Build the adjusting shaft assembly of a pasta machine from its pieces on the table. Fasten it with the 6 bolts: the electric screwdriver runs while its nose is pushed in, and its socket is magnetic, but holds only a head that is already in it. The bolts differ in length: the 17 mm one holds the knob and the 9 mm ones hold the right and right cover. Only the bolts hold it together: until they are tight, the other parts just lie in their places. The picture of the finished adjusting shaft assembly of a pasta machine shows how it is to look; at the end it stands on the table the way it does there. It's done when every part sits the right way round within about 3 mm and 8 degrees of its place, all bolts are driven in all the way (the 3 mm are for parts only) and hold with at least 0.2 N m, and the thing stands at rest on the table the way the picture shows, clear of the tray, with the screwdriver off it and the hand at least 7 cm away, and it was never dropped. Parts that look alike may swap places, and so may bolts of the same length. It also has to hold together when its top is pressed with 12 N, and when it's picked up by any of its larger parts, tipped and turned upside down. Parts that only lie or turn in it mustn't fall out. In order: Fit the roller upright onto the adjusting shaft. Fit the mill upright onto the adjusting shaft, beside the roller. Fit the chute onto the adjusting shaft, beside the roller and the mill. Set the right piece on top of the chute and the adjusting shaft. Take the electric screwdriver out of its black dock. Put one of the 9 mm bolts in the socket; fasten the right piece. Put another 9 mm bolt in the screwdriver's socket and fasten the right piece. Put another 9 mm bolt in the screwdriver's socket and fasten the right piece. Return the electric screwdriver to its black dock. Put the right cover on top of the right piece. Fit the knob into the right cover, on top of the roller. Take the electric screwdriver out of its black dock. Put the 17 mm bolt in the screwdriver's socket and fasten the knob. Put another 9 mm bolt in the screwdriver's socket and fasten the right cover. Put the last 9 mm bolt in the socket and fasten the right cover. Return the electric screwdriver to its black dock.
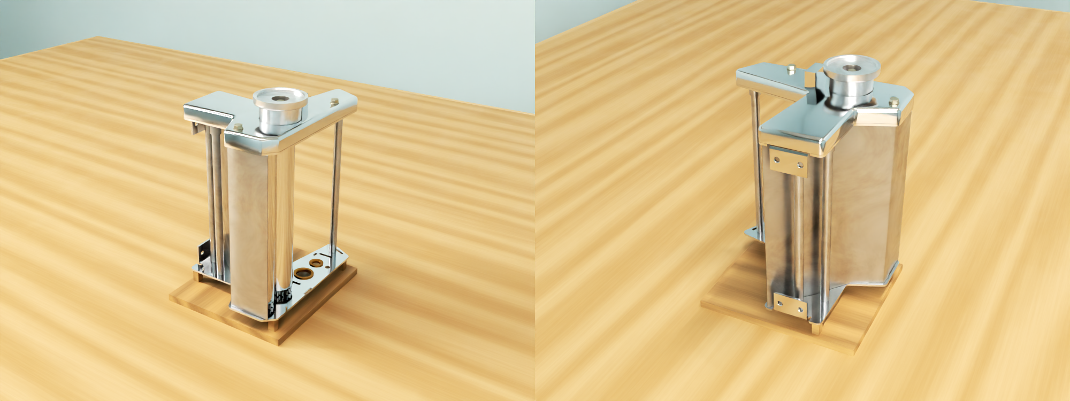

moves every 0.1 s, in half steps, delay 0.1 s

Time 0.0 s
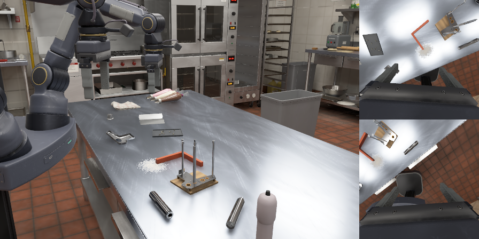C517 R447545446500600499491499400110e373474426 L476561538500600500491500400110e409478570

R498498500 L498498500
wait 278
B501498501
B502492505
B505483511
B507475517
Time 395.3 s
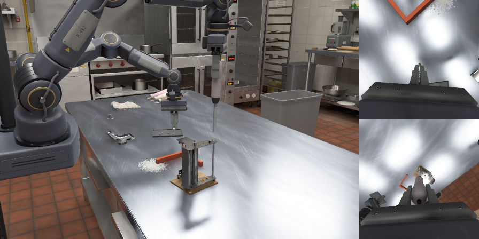C517 R528543494499600500478500402035e454479469 L493616581500596473401504513002e422526603

R481496513 L498478408460498505500
R458498529500502498500 L498478410460498505500
R435498546500506498500 L498476406460498505500
R422500557500508500500 L498474406460496505500
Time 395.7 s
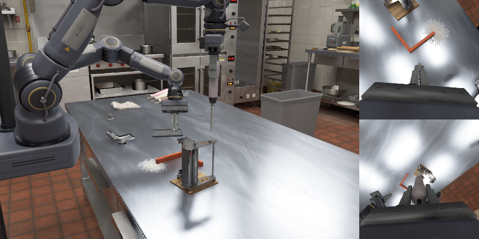C517 R523543498500600500478500403035e449475469 L493611562497585448401503510002e423532603

R416500564500510500500 L497472400460496505500
R416500562500510500500 L499472398460498505500
R418500558500510500500 L501470394462498505500
R422504555500508500500 L501470390464498504500
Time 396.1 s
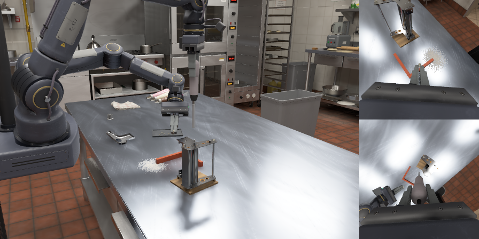C517 R509544509501600500472500404035e442471469 L493607544496570429400502508002e424537602

R437506544500506500500 L500472404470498504500
R448508536500504502500 L499478422478498503500
R465514522 L499486454488498503500
R481522511 L497494480494500500500
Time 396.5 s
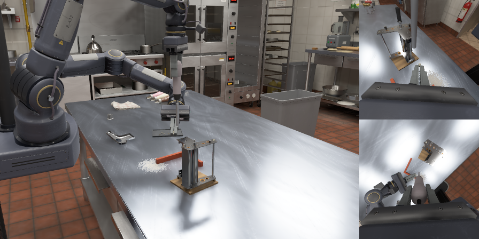C517 R496546519501600500467500406035e436468470 L494601524494553415400500507002e427543599

R490520505
hold
hold
hold
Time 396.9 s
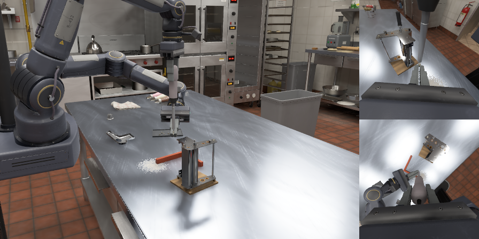C517 R494549521500600500467500406035e436468471 L493601522494551414400500507002e427544598

hold
L498498500
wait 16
R498498500
R498500500
R500506500
R500506500
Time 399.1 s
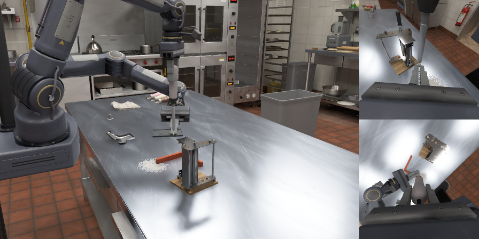C517 R494550521500600500467500406035e437468471 L493601522494551414400500507002e427544598

hold
R498498500
hold
R498498500
hold
R498500500
hold
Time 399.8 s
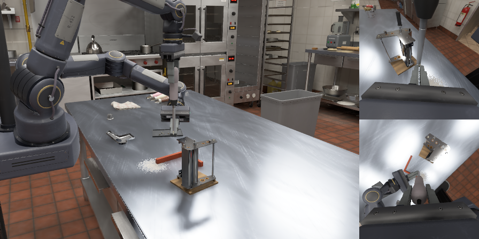C517 R494551521500600500467500406035e437469472 L493601522494551414400500507002e427544598

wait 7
R496498500
hold
hold
R498498498
hold
hold
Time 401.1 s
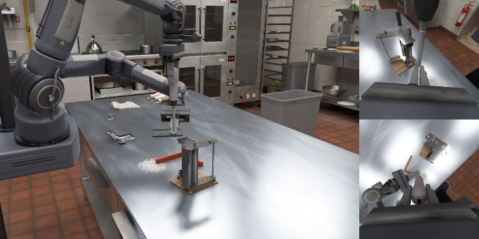C517 R494552521500600500467500406035e437469472 L493601522494551414400500507002e427544598

hold
hold
hold
hold
hold
hold
hold
R498498500
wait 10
R496498500
R492500499
R488500499
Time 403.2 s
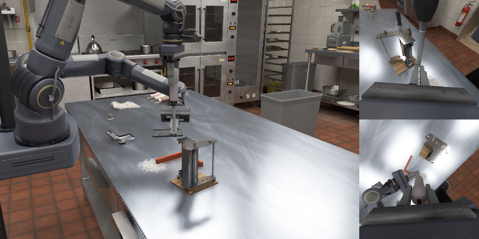C517 R494552521500600500467500406035e437468472 L493601522494551414400500507002e427544598

R488500501
R492500505
R498500506
R504498504
